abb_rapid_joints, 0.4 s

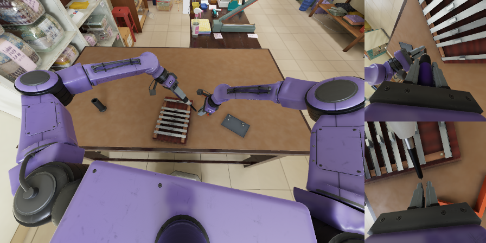R joints 105 15 42 85 -33 -38 140, 531 -21 52, 2 39 -92, 100 -5 0, 11. L joints 96 48 74 93 -34 -63 11, 535 100 177, -2 -63 -77, 58 62 -53, 31. Torso joints 740. Base. Camera 115 12 677, 47 9 -88, 19 -98 0
T_ROB_R: MoveAbsJ [105.5,14.5,42.0,84.6,-32.8,-37.8,139.7], vmax, fine, tool0;
T_ROB_R: g_MoveTo 10.6;
T_ROB_L: MoveAbsJ [95.6,47.8,73.9,93.2,-34.4,-63.4,10.6], vmax, fine, tool0;
T_ROB_L: g_MoveTo 31.0;
Set_torso [740.0];
Set_base [0.0,0.0,0.0];

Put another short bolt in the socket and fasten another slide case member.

T_ROB_R: MoveAbsJ [102.7,14.8,45.8,84.1,-31.4,-38.5,135.6], vmax, fine, tool0;
T_ROB_R: g_MoveTo 5.6;
T_ROB_L: MoveAbsJ [107.7,51.4,68.1,100.4,-40.3,-75.4,25.2], vmax, fine, tool0;
T_ROB_L: g_MoveTo 20.9;
